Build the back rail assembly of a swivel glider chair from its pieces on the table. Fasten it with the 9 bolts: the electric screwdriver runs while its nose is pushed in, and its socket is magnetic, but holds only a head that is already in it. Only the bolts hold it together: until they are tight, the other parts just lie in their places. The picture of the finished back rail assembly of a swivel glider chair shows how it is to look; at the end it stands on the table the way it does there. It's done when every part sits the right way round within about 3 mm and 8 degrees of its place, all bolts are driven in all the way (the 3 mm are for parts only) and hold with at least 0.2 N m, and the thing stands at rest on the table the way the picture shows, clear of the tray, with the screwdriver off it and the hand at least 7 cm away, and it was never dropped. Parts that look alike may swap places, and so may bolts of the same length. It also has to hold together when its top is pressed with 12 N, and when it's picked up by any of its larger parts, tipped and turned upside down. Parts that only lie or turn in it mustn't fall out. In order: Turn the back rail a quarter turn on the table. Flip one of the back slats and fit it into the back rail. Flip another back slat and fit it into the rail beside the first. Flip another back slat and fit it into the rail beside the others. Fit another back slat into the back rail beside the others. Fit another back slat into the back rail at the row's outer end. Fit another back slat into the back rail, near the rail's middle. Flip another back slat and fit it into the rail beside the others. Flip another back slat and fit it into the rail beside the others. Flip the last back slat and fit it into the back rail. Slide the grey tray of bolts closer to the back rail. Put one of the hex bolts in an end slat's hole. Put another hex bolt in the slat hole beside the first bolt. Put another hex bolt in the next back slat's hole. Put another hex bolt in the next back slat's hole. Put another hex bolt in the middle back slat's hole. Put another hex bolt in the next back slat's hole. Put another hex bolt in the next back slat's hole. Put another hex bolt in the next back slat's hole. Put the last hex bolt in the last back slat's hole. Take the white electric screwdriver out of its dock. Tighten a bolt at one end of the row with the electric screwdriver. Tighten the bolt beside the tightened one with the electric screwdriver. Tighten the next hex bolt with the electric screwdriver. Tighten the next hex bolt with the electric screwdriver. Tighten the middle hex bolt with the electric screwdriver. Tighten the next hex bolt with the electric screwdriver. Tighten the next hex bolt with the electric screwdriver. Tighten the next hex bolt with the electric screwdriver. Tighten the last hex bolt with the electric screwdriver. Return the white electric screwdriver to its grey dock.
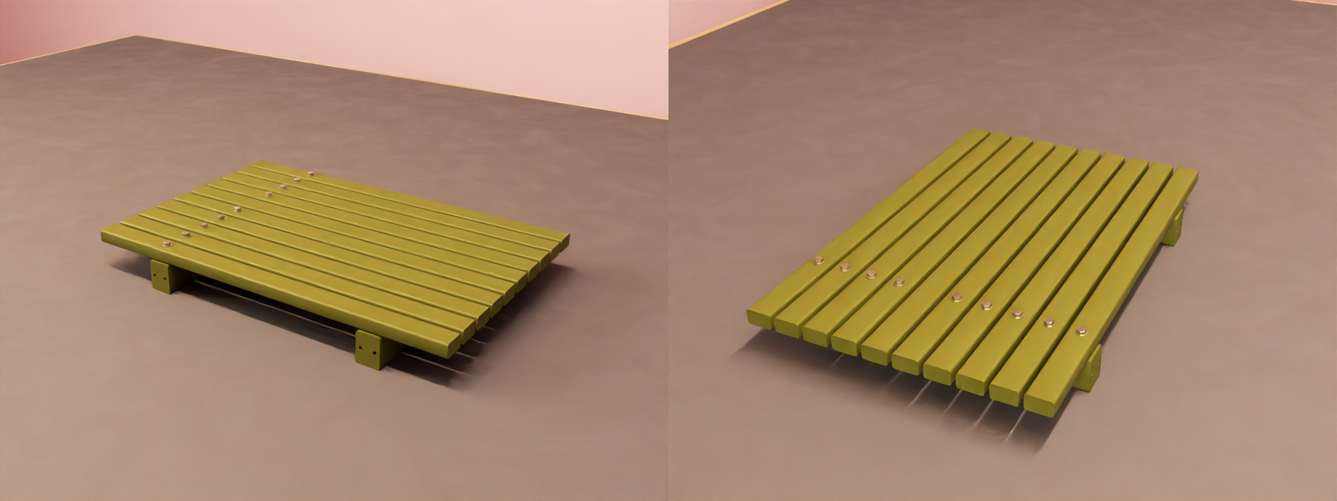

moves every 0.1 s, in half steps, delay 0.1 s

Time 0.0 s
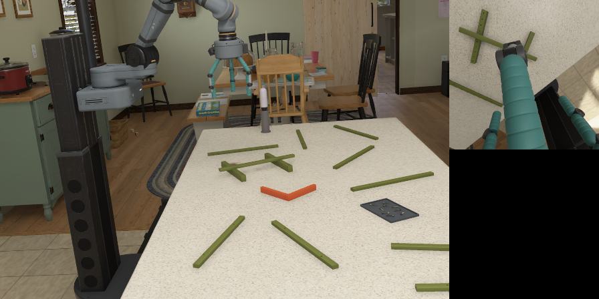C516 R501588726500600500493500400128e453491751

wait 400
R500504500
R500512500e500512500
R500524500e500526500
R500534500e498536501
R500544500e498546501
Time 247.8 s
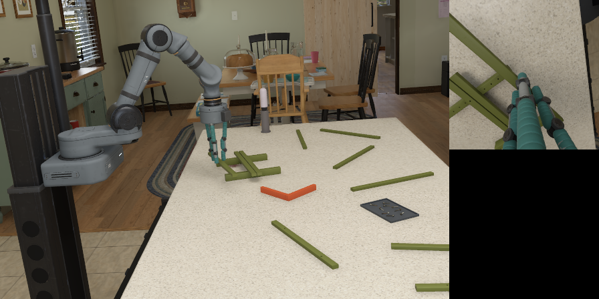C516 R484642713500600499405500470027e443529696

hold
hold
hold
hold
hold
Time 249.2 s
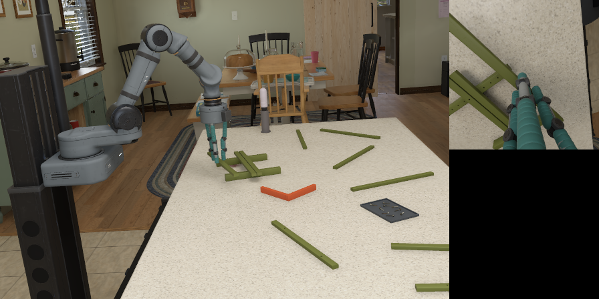C516 R484642713500600500406500465027e443530695

R518498506500464500500
R518498507500454500500
R522498510500448500500
R523500512502448499500
R524500511501448497500
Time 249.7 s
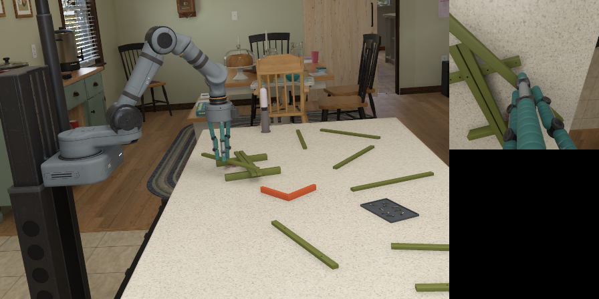C516 R489642715499600500430499429027e447532696

R524498510499446498500
R523498508500446500500
R524498510500446500500
R524498511500446500500
R523498512501448497500
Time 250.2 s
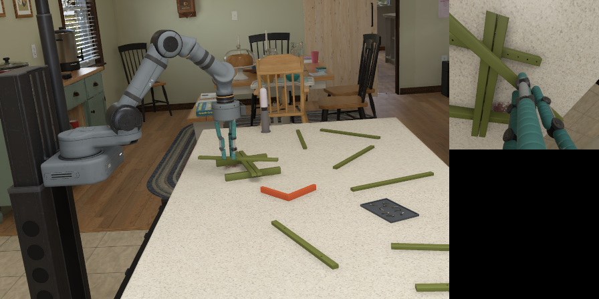C516 R496641718500600499475499403027e451536697

R522498510501448497500
R524498510500446500500
R524500510500446500500
R523498512500446500500
R522496510500446500500
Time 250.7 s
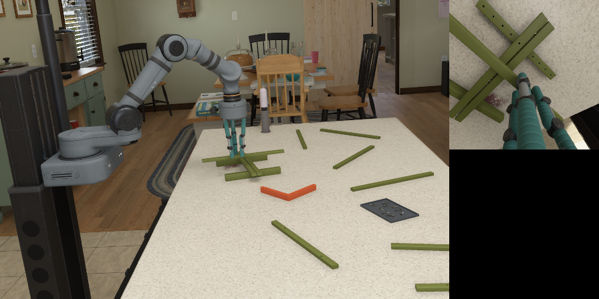C516 R502641721500600499525500403027e455540699

R522498510499446498500
R523500512499446498500
R523500512500446500500
R523500512502446499500
R524500510502446499500
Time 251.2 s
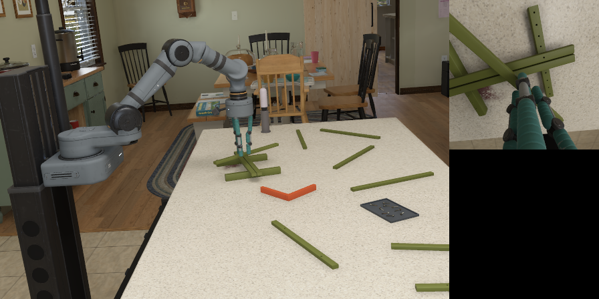C516 R508641724500600499570500429027e459544701

R524498510500448500500
R524498510500448500500
R524498510499446498500
R525498509499446498500
R524500510500446500500
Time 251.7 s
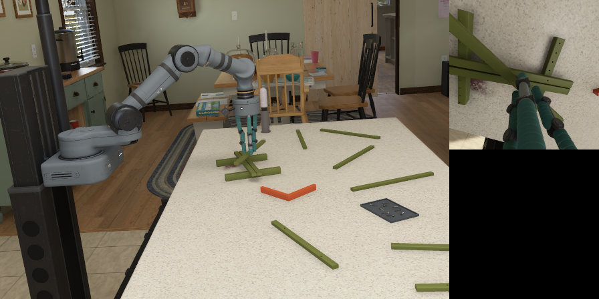C516 R515640726500600499596499472027e463550703

R524502510500448500500
R521504508501450497500
R517508510502458499500
R514510507500468500500
R510514504499480498500
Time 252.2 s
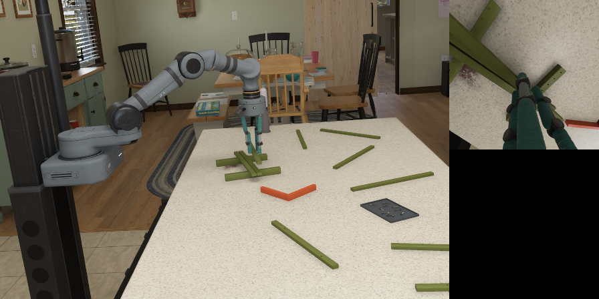C516 R520642729500600500599500514027e467556705

R505512502499490498500
R500506500500496500500
hold
hold
hold
hold
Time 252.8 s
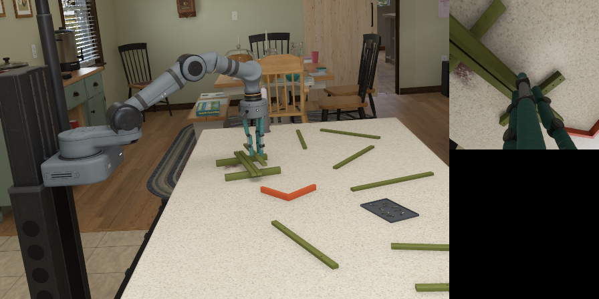C516 R521644729501600499598500519027e468557706

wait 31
R500502500
R501510502498500501500
R501518502496498500500
R501524502495498498500
R498522501
R499516498497500499500
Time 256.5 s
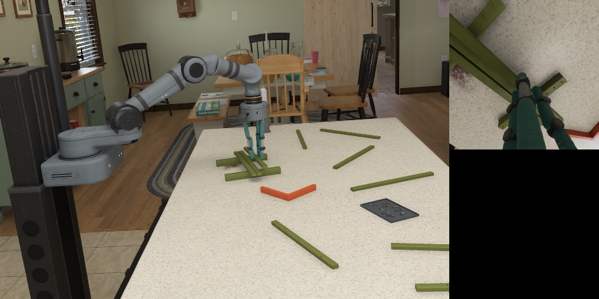C516 R521648729501600496598500520027e468559708

R500508500
R501504502
hold
R500502500
hold
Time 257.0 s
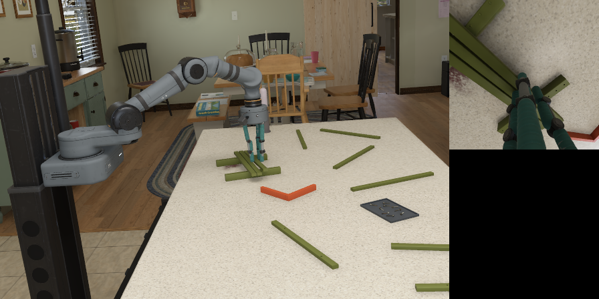C516 R521650729501600496598500520027e469560708

R500502500
hold
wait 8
R500502500498500501515
R500502500498500501508
hold
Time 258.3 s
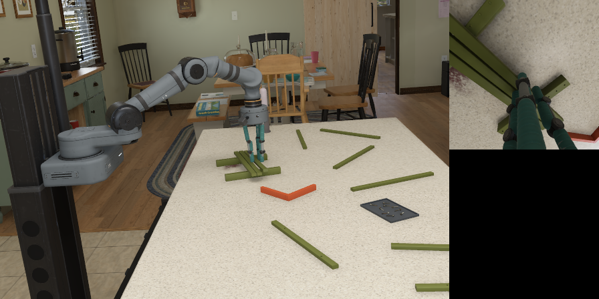C516 R521650729501600496598500520032e469561708

hold
hold
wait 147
R500496500500500500505
R500484500
R499472498500502500500
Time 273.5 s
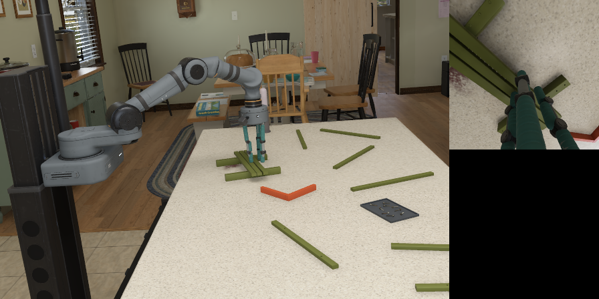C516 R521650729501600495598500520041e468560708

R500460489499508498500
R501452478497516499496
R501452462497528497500
R501458452497538497500
R500468439494546496500
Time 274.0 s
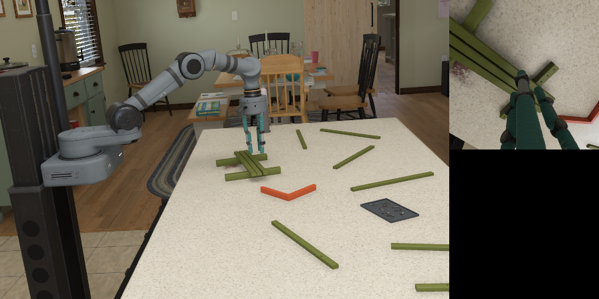C516 R521638723502600494600498503036e466553704

R500474433495552493500
R501476430495554493500
R501474430495554493500
R501476432494554492500
R501476432496552491500
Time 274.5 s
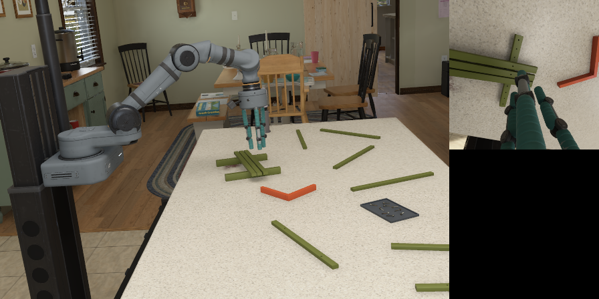C516 R521630705504599488589491456036e463545695

R502476434496552491500
R502478434496554491500
R500478435495554489500
R498478434497552488500
R497478432497552488500
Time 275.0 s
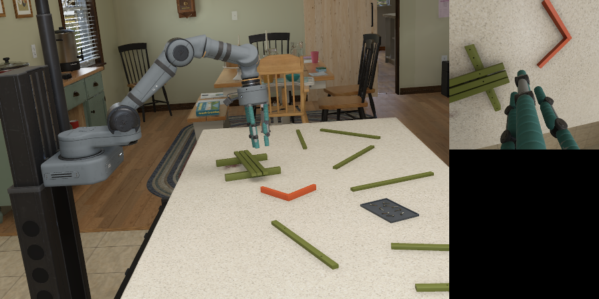C516 R521624687507598482555481419036e459540686

R501478430497552488500
R501478432496552486500
R500476435498550486500
R500478444499544487500
R501482452498536490500
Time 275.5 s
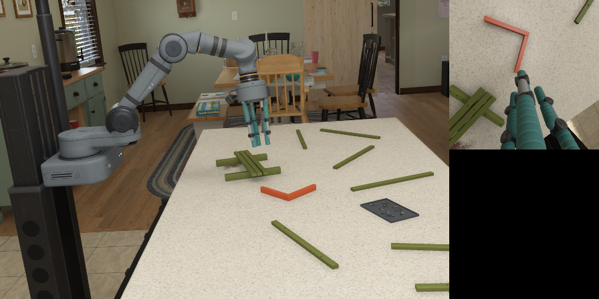C516 R521618668509597477508476403036e456537679

R501490467499524492500
R500494480498514496500
hold
R502500499
R501502502500500500500
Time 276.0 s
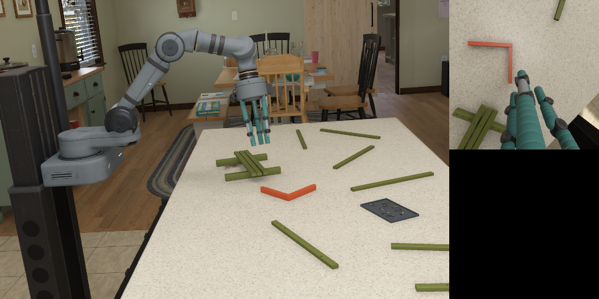C516 R521615662510596474491475404036e456536677

hold
hold
hold
R500500500 B500508500
B500522500
B500537500
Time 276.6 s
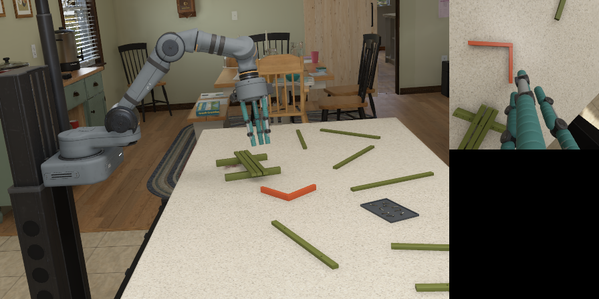C516 R522616663510596475490475404036e456536681

B500548501
B500554501
B500553500
B500547500
B500535500
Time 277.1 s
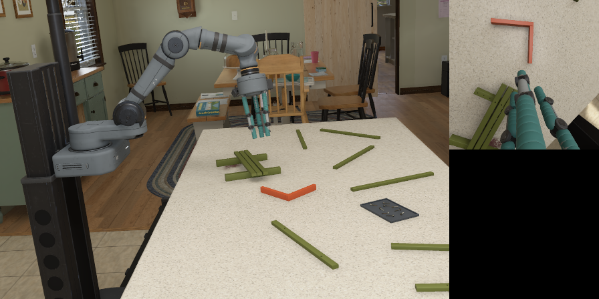C516 R524616691510596474491475404036e458536709

B500520500
hold
hold
hold
hold
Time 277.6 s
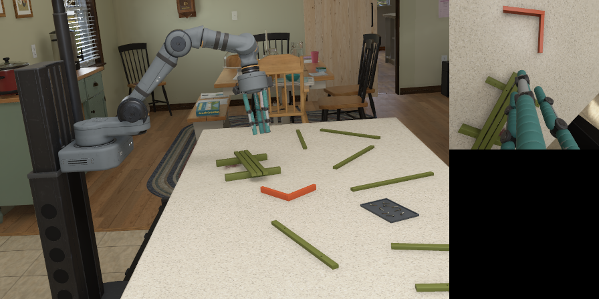C516 R524616698510596474490475404036e459536713

hold
hold
hold
hold
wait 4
R499502494499504498500
